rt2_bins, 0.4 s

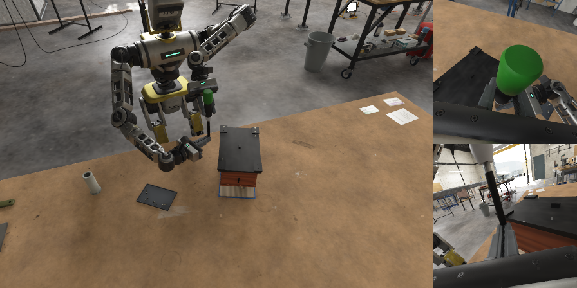R 517 -31 193, -25 97 -7, 97 25 0, 2. L 523 -24 340, 78 -13 -61, -17 -99 0, 29. Base. Camera 1238 -380 960, -62 34 -71, 48 88 0

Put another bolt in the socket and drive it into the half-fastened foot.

0 128 128 128 128 128 128 247 127 128 135 128 128 128 255 128 128 128
